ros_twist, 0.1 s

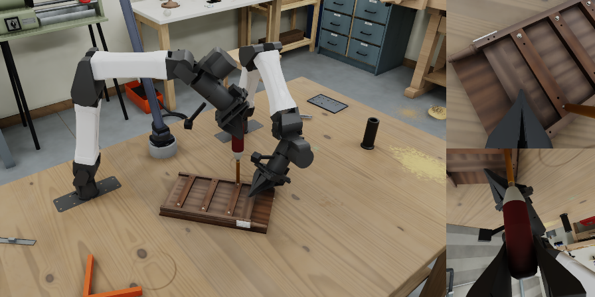R 334 82 216, 42 57 -70, -81 59 -1, 35. L 400 78 38, 0 -59 -80, -100 0 -1, 0. Camera 1027 -464 782, -67 47 -58, 59 81 -2

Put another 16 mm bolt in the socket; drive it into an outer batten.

right_twist: {linear: {x: -0.001, y: -0.001, z: -0.008}, angular: {x: 0.00, y: 0.00, z: 0.00}}
right_gripper: {position: 0.030}
left_twist: {linear: {x: 0.000, y: 0.000, z: 0.000}, angular: {x: 0.00, y: 0.00, z: 0.00}}
left_gripper: {position: 0.000}
